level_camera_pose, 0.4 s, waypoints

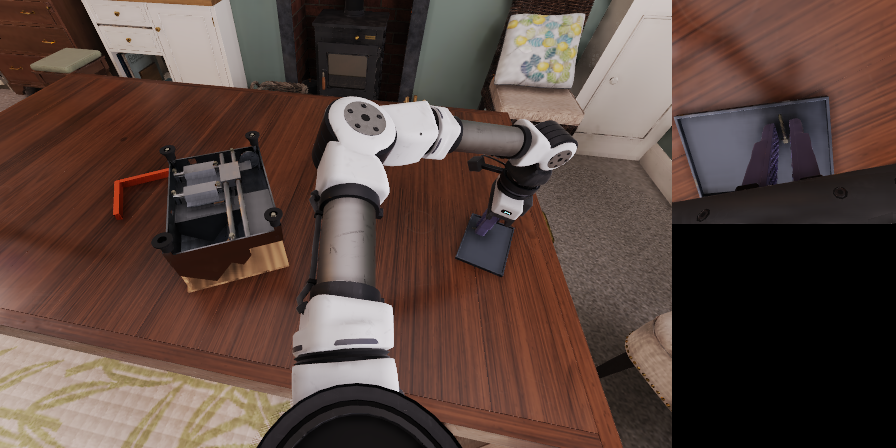R 329 525 464, -13 99 6, 41 0 91, 13. Base. Head 11 48. Camera 542, 0 74 67, 100 0 0
R582631366487599506541500591013 B500500500 E500500

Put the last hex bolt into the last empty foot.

R582631366487599506541500591000
